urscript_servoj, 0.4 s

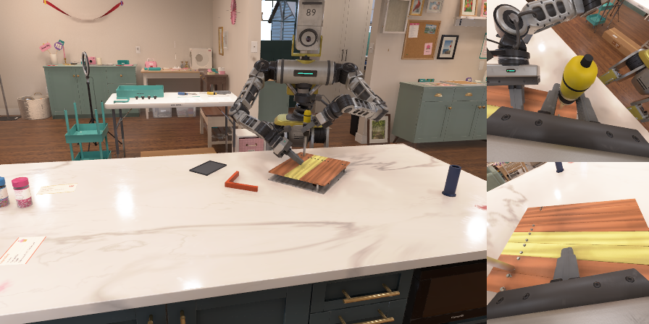R joints 45 22 -49 68 -88 57 -63, 545 -19 54, 16 80 -58, 98 -19 0, 0. L joints 57 25 -54 83 -75 86 113, 432 2 171, -34 -70 -63, -90 44 0, 31. Torso joints 387. Base. Camera 1980 -114 559, -94 -10 -34, -11 99 2
servoj([0.7857, 0.3867, -0.8635, 1.1872, -1.5441, 0.9933, -1.0972]) # right
rq_move(255) # right
servoj([0.9975, 0.4289, -0.9355, 1.4428, -1.3137, 1.4933, 1.9661]) # left
rq_move(182) # left
set_torso([0.387])
set_base([0.000, 0.000, 0.0000])

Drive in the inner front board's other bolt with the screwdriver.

servoj([0.7870, 0.3839, -0.8658, 1.1784, -1.5453, 0.9962, -1.0993]) # right
rq_move(254) # right
servoj([0.9886, 0.4261, -0.9424, 1.4330, -1.3226, 1.4882, 1.9538]) # left
rq_move(205) # left
set_base([0.000, 0.000, -0.0003])
